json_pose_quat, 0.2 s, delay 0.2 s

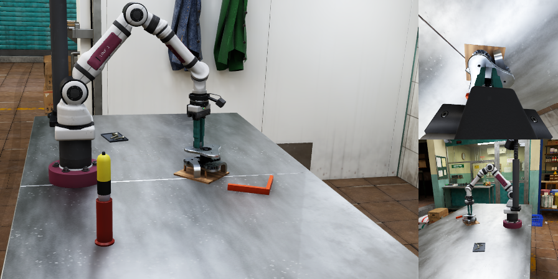R 408 15 860, 2 -2 -100, 74 68 0, 13. Camera -17 -1705 1391, 25 93 -28, 97 -25 4
{"arm": {"position": [0.408, 0.015, 0.860], "rotation": [0.013, 0.401, 0.916, -0.003], "gripper": 0.013}}

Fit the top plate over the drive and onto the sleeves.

{"arm": {"position": [0.407, 0.015, 0.853], "rotation": [0.015, 0.400, 0.916, -0.007], "gripper": 0.000}}
